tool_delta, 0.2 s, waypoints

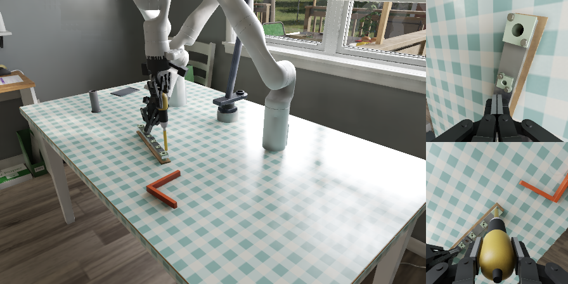R -171 343 1017, 1 100 -1, -29 -1 -96, 36. L -265 524 1199, -38 87 -33, 65 50 57, 0. Camera 1339, 0 44 90, 100 1 0

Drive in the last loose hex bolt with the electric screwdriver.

R502500505500500500490 L500504509500500500500
